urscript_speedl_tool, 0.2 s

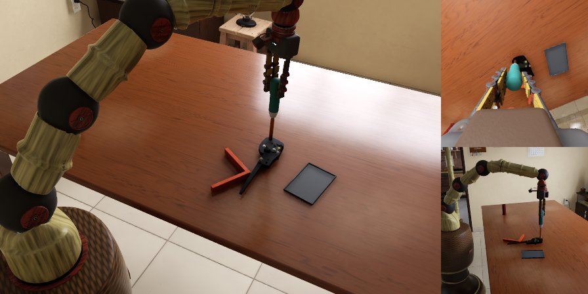R 165 681 1075, -2 100 1, 54 2 -84, 36. Base. Camera 901, 0 65 76, 100 0 0

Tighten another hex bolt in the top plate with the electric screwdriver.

speedl(in_tool([-0.001, 0.006, -0.007, 0.03, 0.00, 0.00]), a=5)
rq_move(215)
set_base([0.000, 0.000, 0.00])
